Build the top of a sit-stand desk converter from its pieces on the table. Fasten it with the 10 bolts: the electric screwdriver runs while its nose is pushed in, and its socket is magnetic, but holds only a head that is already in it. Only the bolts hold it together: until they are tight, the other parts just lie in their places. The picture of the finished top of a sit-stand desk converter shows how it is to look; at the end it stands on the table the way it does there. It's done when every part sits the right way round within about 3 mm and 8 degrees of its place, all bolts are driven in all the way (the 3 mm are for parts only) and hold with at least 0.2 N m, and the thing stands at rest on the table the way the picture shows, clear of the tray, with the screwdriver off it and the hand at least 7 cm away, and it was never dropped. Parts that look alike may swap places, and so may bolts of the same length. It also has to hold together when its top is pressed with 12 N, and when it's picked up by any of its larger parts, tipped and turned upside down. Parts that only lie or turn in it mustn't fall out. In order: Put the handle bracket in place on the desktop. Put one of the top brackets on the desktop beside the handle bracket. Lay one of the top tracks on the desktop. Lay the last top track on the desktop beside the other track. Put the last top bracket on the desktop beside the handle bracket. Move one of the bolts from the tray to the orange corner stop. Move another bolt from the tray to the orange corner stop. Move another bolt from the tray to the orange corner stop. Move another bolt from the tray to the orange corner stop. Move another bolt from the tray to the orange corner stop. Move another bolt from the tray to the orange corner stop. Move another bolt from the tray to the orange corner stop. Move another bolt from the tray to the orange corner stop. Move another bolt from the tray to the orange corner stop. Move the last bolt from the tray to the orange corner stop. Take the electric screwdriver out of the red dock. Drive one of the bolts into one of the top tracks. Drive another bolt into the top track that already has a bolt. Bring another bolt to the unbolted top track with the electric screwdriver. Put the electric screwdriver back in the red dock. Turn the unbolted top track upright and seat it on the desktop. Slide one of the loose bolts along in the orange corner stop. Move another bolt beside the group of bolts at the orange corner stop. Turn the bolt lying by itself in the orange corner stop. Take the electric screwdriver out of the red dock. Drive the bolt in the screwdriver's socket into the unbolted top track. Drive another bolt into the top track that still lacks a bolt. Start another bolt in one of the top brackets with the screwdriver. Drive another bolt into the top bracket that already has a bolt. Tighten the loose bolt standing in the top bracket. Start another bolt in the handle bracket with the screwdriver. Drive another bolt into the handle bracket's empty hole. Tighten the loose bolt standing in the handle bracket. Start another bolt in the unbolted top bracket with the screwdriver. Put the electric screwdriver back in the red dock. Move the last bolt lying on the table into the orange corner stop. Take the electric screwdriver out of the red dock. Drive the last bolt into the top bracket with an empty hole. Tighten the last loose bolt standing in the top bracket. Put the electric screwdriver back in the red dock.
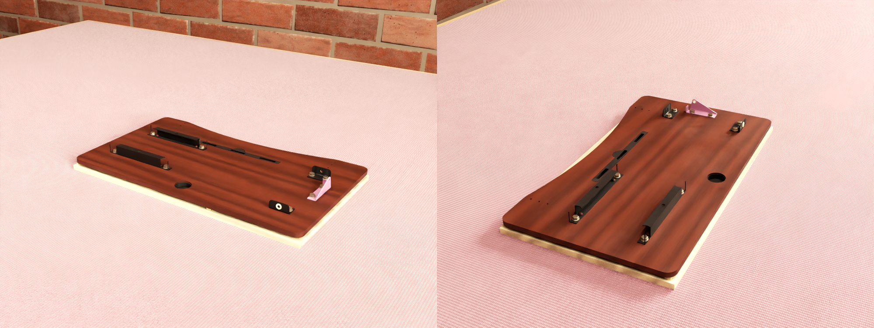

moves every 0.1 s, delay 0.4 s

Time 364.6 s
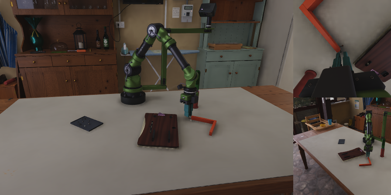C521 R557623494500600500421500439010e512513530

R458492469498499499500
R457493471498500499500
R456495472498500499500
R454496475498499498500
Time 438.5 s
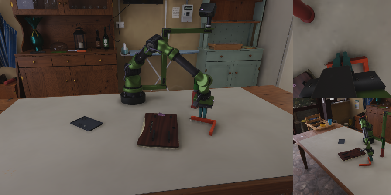C521 R577625491512597521588499452010e511529510

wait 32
R499496499
R498489497500501500500
R493483492499502500500
R486479485499503500500
R478479478499505501500
R470480471498507501500
R464482468497507501500
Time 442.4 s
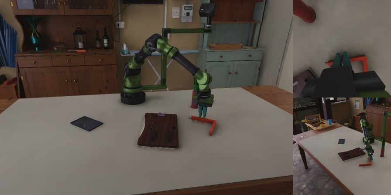C521 R576622490512597521587499452010e510528510

R461485467497508501500
R459488468497508502500
R456490470497508502500
R455491473497508501500
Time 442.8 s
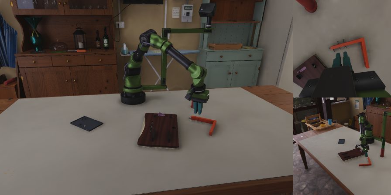C521 R565613479513598517583498444010e503522512

R454493475497509501500
R454494478497509502500
R453496480497508502500
R450497482497508502500
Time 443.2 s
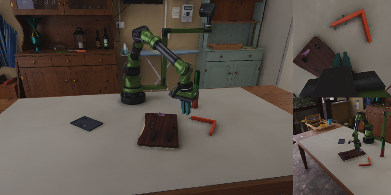C521 R546607466513599510576497435010e494518513

R448498484497509503500
R448497487498509503500
R449497490498509502500
R449497493497509502500
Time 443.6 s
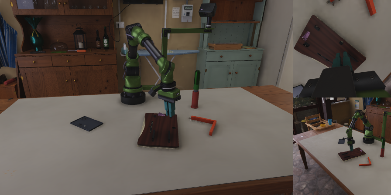C521 R525605457511599504567496425010e485514515

R447499496497509503500
R447500498498509503500
R447500499498509503500
R447501502497509503500
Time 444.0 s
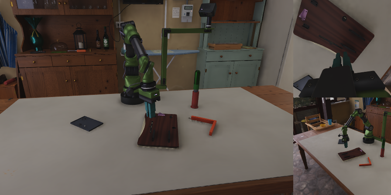C521 R502604452508600499556495417010e477511518

R445503505497509503500
R445504509498509503500
R447505512498510503500
R449505515498510503500
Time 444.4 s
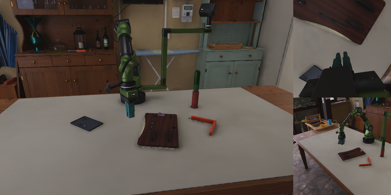C521 R478603452504600494544493410010e471509522

R451505518498509503500
R452507520499509503500
R453510521499510504500
R454513524498510504500
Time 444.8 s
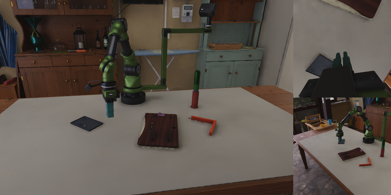C521 R455606457499600491531492405010e465507527

R457516526499509503500
R463518525499508503500
R471521522499507503500
R481520515
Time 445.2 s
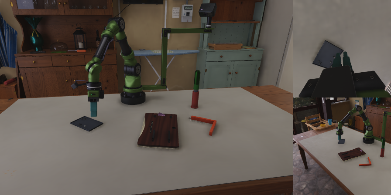C521 R434609466492599489517491402010e461506530

R490517508500502501500
R496512503
hold
hold
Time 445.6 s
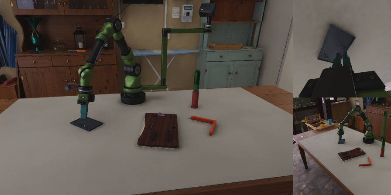C521 R419618477487599489506490401010e456507532

hold
hold
hold
hold
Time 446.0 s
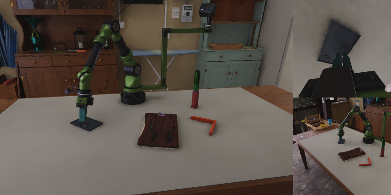C521 R417622478486598489505489401010e453509530

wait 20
R497501500500501500500
R491503500500503500500
R487505500500503500500
R486506499500502500500
R489506499
R493506500
R497506499
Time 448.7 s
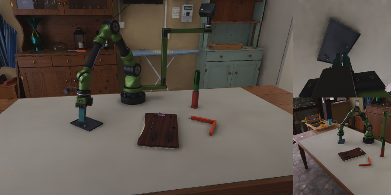C521 R416622478486598489503489401010e453509529

R499506500
R500504500
R500502500500500500497
hold
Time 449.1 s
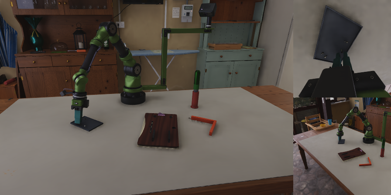C521 R411625478486598489502490401010e449512528

hold
R500499500500500500504
hold
R500500500
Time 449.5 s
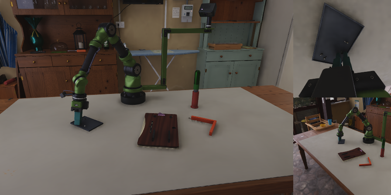C521 R411627478486598489502490401010e448513527

hold
hold
hold
hold
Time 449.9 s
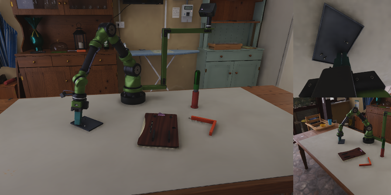C521 R411627478486598489502490401006e449513527

hold
Re494500504
hold
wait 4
R500498500
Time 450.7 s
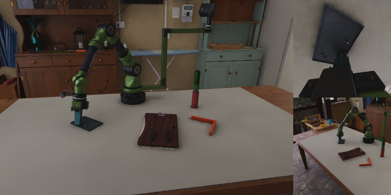C521 R410627478486598489502490401006e447513528

R500493500
R505490499
R513490499500501500500
R523492498500503500500
R533493496500503500500
R541494495500503500500
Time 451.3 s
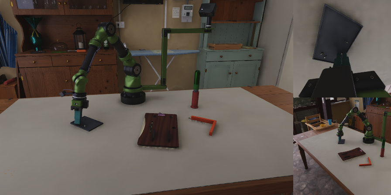C521 R411625478486598489502489401006e448512528

R546495494500504500500
R549495493500505500500
R551496494500505499500
R551497495500505499500
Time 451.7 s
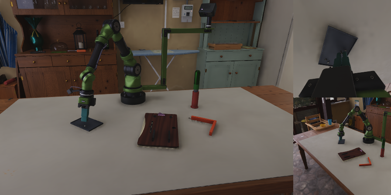C521 R423621476485598490498489401006e454509530

R551497495501505500500
R551497493501505500500
R550497492500504500500
R550498492500504499500
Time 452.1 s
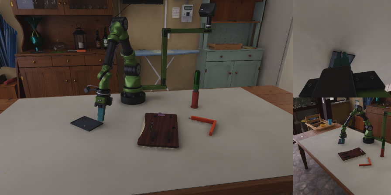C521 R444619473485598490491489401006e465506529

R551499493500505499500
R551500493500505500500
R551500492500504500500
R551500492500504499500
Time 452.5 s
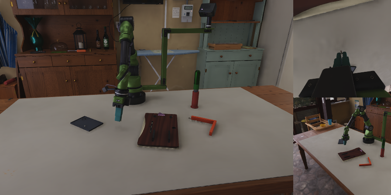C521 R467618469484598492484489402006e475505528

R551500492500505499500
R550501493500505500500
R549501493499505500500
R549501493499504500500
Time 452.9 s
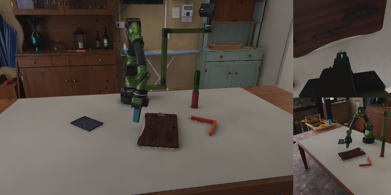C521 R489618466484598493477490403006e483507525

R550502494500504500500
R551502494500505499500
R552500494500505499500
R552500494500504500500
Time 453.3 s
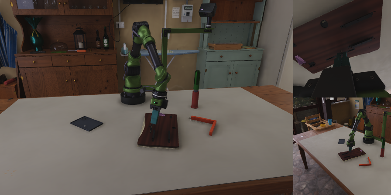C521 R511618462483598494469489405006e493512520

R551502495500504500500
R550504495500505499500
R549505494499505499500
R544505493499504500500
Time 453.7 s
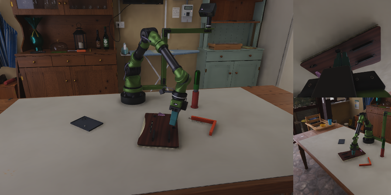C521 R534618459483598496463490408006e504519516

R537505494500503500500
R528505495500502499500
R519504497
R511503498500501500500
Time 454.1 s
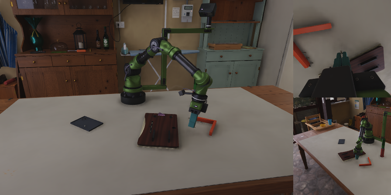C521 R556620457483598497456489411006e517531512

R505502499500501500500
hold
hold
hold
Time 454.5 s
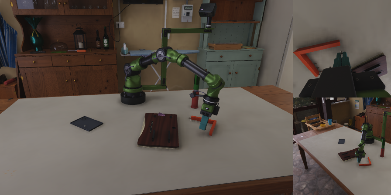C521 R567622455483598497454490412006e525542510

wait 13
R501502500
R504506500
R505509499
R504509499
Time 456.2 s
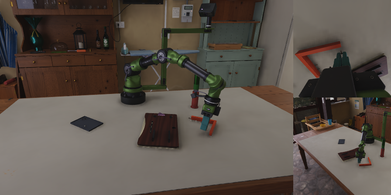C521 R567622454483599497453490412006e525544510

R503508499
R502506499
R501504500
hold
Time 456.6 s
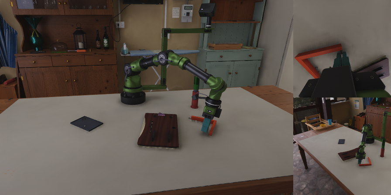C521 R569625454483598497453490412006e526547509

R500501500500500500515
R500501500500500500504
hold
hold
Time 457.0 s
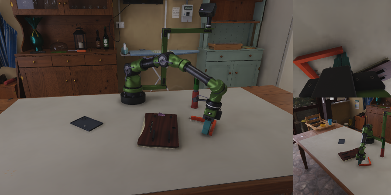C521 R570627454483599497453489412006e527549509

hold
hold
hold
hold
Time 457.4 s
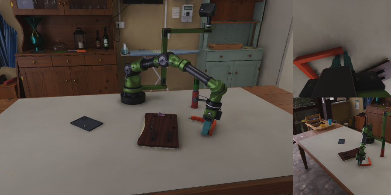C521 R569627454483598497453489412021e527549509

R500499499
R500496499
R500494500
R500493500
R500495500
hold
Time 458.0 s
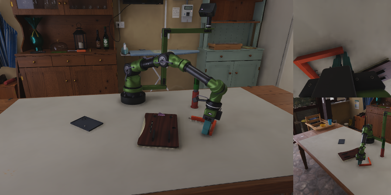C521 R570627454483599497453490412010e527549509

hold
hold
hold
Re503498503
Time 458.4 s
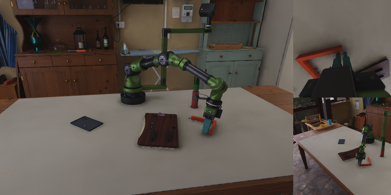C521 R570625454483599497453490412010e527548509

hold
hold
hold
hold
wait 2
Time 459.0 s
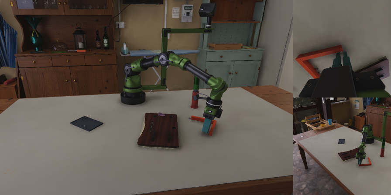C521 R570625454483599497453489412010e527548510

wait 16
R499498500
R496493501500501500500
R490488501499503499500
R481485502499506498500
R471486503500509498500
R461487503500511498500
R454489504499513497500
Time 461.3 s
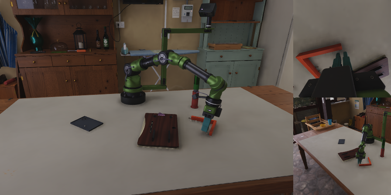C521 R568623454483599497452489413010e527546510

R451490505498515497500
R450491506499515497500
R450493505499515497500
R449495504498515497500
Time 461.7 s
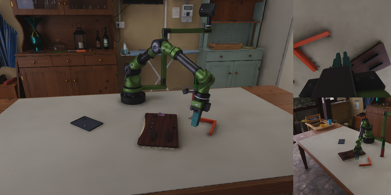C521 R554617456487599498440490421010e518532512

R449496505498515497500
R450497505498515497500
R450497505498515498500
R450498505498515498500
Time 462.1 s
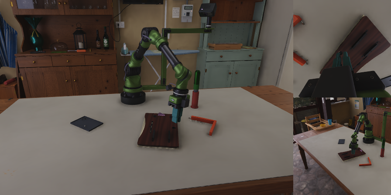C521 R532613458492600498423492437010e505518517

R450499505497515498500
R450499505497515498500
R451499504497515498500
R450500504497515499500
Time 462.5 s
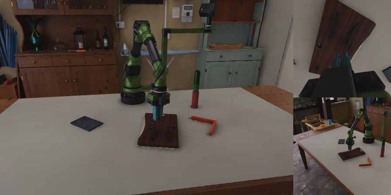C521 R510612461495600495410494457010e494510523

R449501504497515499500
R448502505497514499500
R448502506496515499500
R450502506496515499500
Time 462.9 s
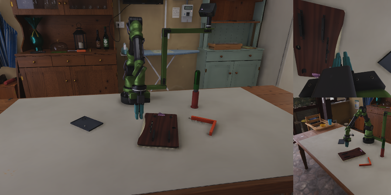C521 R488612463497600491402495479010e486506528

R450502505496515499500
R450503505496515500500
R449504505497515500500
R450506504497515500500
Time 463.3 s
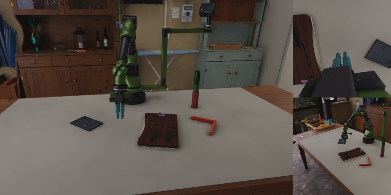C521 R465612466496599487400497502010e479504531

R450508503496515501500
R453509502496513501500
R461510502497511500500
R471511502498509500500
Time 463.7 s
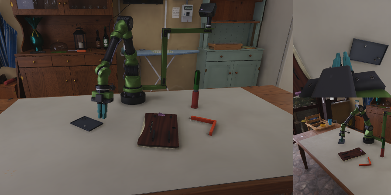C521 R442614468494598482403498525010e472504530

R481511501498506501500e494507491
R490509502499503501500
R496505501
hold
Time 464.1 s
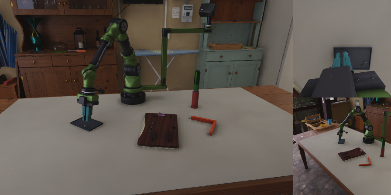C521 R424618470490597479410500543010e464508526

hold
hold
R500500500
hold
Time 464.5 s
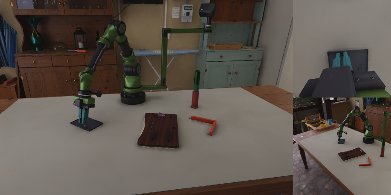C521 R419621471488597479412499547010e462510524

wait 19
R500501500500498500500
R501502500500496500500
R501504500500495500500
R501506499500495500500
R501508499500496500500
R500508500
R500507500
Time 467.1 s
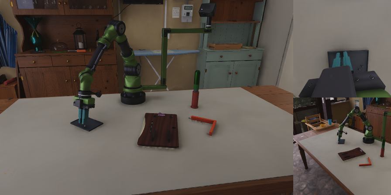C521 R420622470489597478410499544010e461510524

R500506500
R500504500
R500502500500500500497
hold
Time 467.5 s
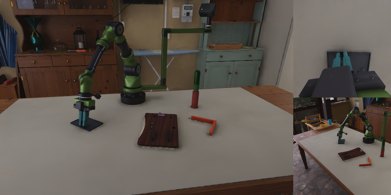C521 R420625470490597478408499539010e459511523

R500500500500500500504
hold
hold
hold
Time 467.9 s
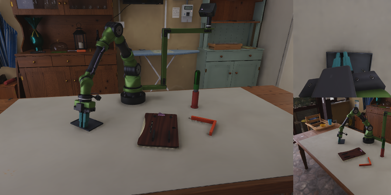C521 R420627470490597478408499539010e458512522

hold
hold
hold
Re497500502
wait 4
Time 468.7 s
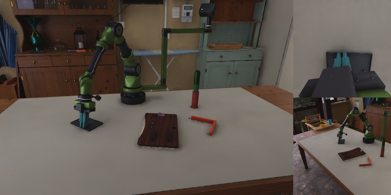C521 R420627470490597478408499539006e458512522

R500499500
R500495500
R502491500500501500500
R509490499500503500500
R519491499500505500500
R530492499500508500500
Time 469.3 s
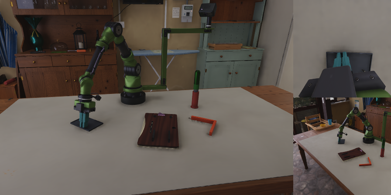C521 R420627470490597478408499539006e458512522

R539492498500511500500
R547494497501513500500
R551496497501514500500
R552496497500514500500
